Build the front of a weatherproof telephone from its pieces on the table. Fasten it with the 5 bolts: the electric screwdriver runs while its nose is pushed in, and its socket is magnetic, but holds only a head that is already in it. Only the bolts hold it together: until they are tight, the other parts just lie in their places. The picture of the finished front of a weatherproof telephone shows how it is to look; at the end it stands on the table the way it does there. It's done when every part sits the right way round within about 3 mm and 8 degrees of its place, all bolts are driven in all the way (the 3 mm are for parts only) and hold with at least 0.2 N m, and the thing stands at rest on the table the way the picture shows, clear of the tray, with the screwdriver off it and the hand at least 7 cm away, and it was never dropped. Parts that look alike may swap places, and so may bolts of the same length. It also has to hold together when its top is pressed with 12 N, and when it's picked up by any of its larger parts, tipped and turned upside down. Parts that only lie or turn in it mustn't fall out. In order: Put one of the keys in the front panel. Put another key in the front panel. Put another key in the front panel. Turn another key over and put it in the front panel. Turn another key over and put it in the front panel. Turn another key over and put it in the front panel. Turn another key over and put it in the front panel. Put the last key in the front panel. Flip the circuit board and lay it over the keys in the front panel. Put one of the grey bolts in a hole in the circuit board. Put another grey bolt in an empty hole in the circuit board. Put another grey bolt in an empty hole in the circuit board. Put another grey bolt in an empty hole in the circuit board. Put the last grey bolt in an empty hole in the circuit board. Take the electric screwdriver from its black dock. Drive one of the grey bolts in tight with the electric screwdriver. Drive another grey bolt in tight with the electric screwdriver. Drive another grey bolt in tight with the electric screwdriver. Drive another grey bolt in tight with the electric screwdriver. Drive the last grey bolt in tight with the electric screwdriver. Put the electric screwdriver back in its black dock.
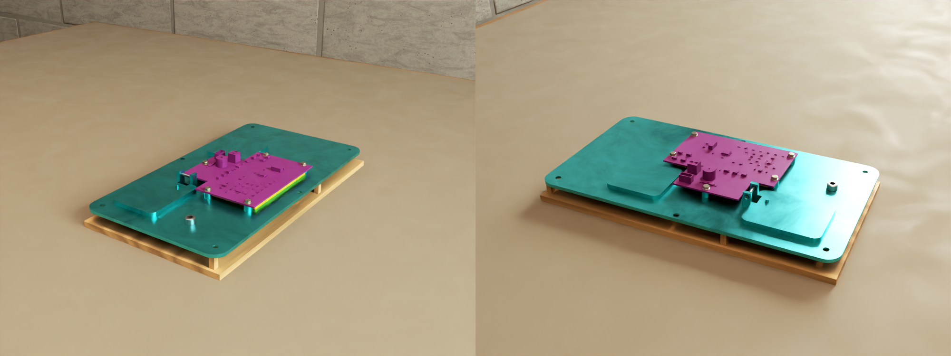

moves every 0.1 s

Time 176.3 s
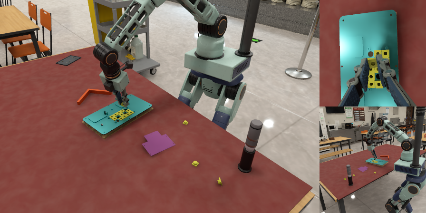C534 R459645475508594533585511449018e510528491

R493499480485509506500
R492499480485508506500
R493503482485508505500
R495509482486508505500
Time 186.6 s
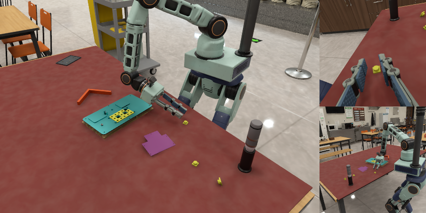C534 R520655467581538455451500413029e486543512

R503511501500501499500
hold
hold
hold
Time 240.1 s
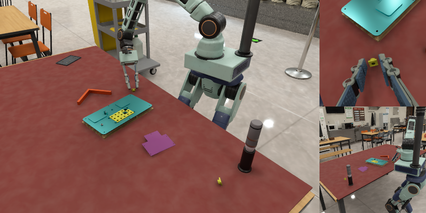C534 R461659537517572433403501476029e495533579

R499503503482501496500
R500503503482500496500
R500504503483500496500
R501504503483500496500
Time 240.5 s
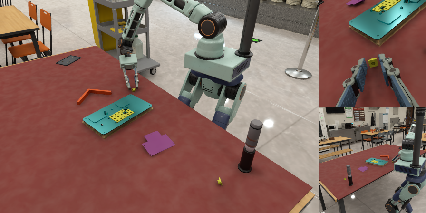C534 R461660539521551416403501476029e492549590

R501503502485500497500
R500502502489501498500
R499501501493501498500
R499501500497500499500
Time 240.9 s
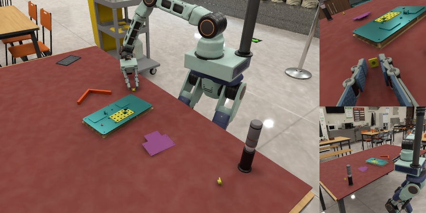C534 R461661540522534409403500476029e491562596

hold
hold
hold
hold
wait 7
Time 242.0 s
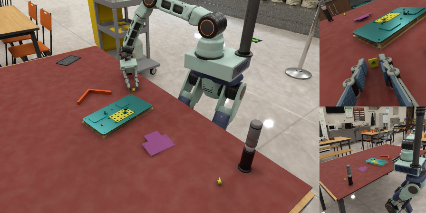C534 R461661540523534409403500476029e491562596

R501502497
R502504494
R501503494
R500502496
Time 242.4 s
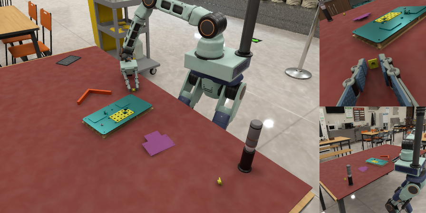C534 R461662538523534409403500476029e491563595

hold
hold
R500500500500501500484
hold
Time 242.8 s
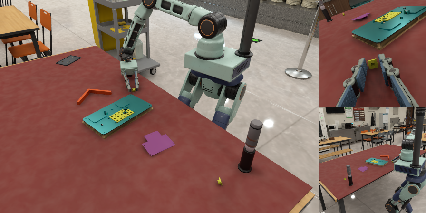C534 R461662538522534409403500477022e491563595

hold
hold
hold
R500500500500500500494
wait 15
R500499500
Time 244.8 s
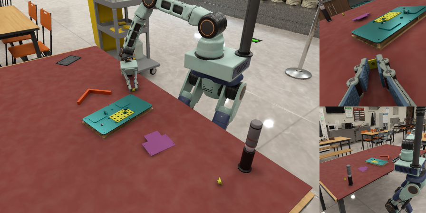C534 R461662538522534409403500477018e491563595

R500489500
R500479498501499501500
R499474490505497503500
R497475480510495506500
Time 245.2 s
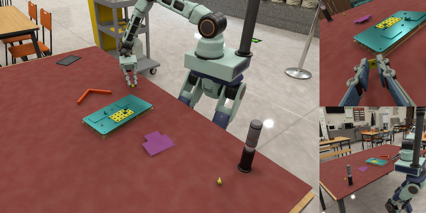C534 R461653535523540411403498474018e492554593

R497481474513493507500e502457473
R498490474514492508500
R497496474514493508500
R497498472514493508500
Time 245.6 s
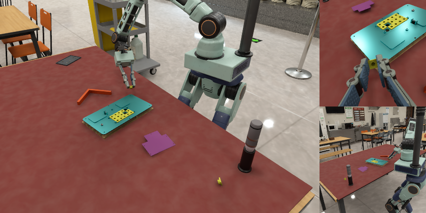C534 R460649522526560425407493463018e493537580

R498497472514493508500
R498496473514493508500
R499496472514493509500
R499497471514493509500
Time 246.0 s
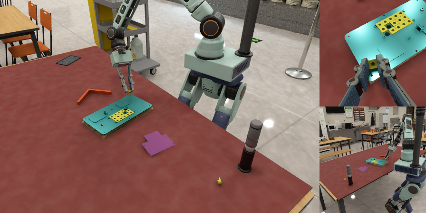C534 R459648510524578442413491452018e495525564

R499497471514493508500
R499497471515494508500
R500497471515494508500
R500497471514493509500
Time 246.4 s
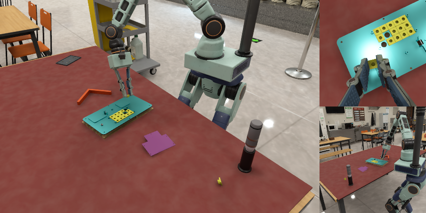C534 R459647497518591463420492441018e499517545

R499497471514493509500
R499497472514493508500
R499498471514493508500
R500499471514493508500
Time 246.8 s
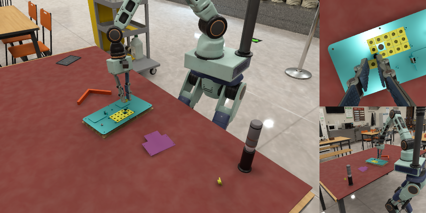C534 R459646484510598485427496432018e505513526

R501503472514494508500
R501508475513494508500
R501515484508496505500
R501519492503498503500
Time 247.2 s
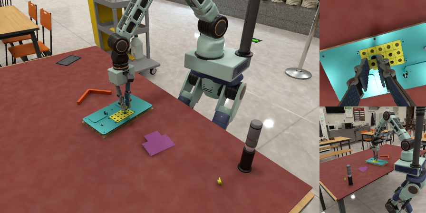C534 R459651475501600501432501426018e510516508

R500514499
hold
R501500500
hold
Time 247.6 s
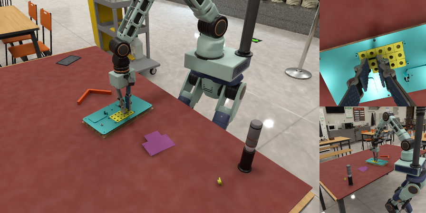C534 R460653475500600501433501426018e509518507

hold
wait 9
R499501500
R498503501
R498504501
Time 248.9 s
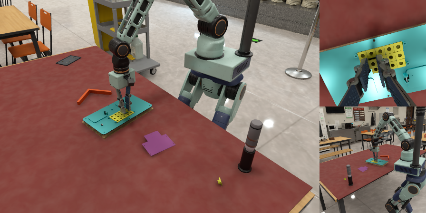C534 R459654475500600501433501426018e509518507

R499504500
R500505499
R500505499
R500505500
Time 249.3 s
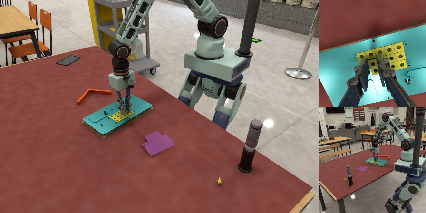C534 R459656475500600501433501426018e508519506

R500500500
hold
hold
hold
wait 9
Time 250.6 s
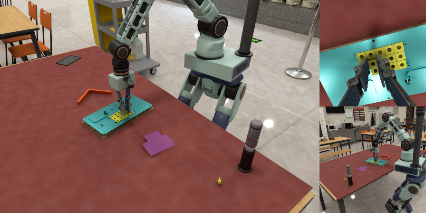C534 R459656475500600501433501426018e508519506

R500500501500500500515
R500500501500500500506
hold
R500500500
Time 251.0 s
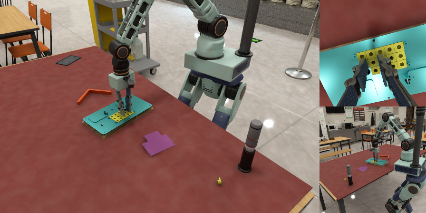C534 R459656475500600501433501426024e508519506

R499496500
R499489500
R499484500
R500484500
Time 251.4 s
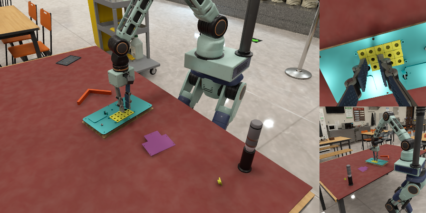C534 R459651475500600501433501426024e510517507

R500489500
hold
hold
R500500500
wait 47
R500499499
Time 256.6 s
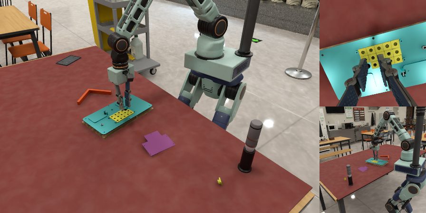C534 R459649475500600501433501426024e511515508

R501495495500497500500
R503492489500493500500
R505495481500488500500
R507501475500484500500
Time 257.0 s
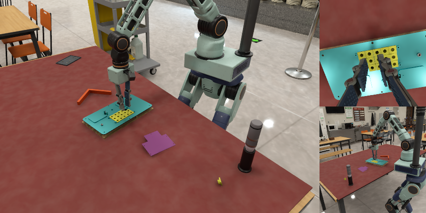C534 R460646470500600501441501419024e512515507

R507503472501483499500
R506501471500482500500
R507500471500482500500
R508500471500483500500
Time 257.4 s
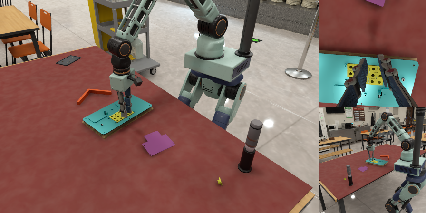C534 R464647458500600501465502406024e511518502

R508500471500483500500
R509499472499482500500
R508499472499482500500
R508501473500483500500
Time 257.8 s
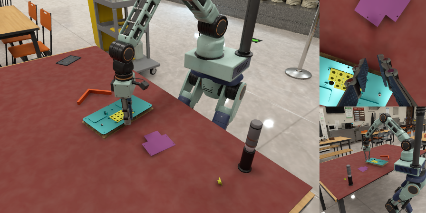C534 R468647445500600501491501400024e511522498

R507502473500483500500
R506501473500482500500
R507501471499482500500
R508501470499482500500
